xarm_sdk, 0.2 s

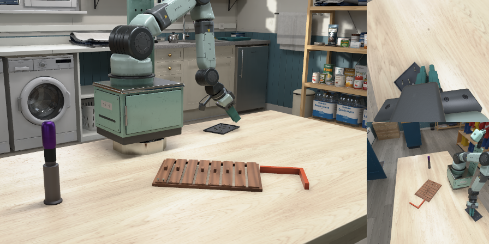R 33 451 817, 17 58 -79, 96 -30 -1, 10. Camera 1345 -839 1243, -77 59 -24, 61 79 1
arm.set_servo_cartesian([32.6, 450.7, 816.7, -179.5, -37.4, 72.6])
arm.set_gripper_position(91)

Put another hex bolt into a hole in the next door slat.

arm.set_servo_cartesian([-15.9, 457.7, 813.2, -179.4, -41.6, 78.5])
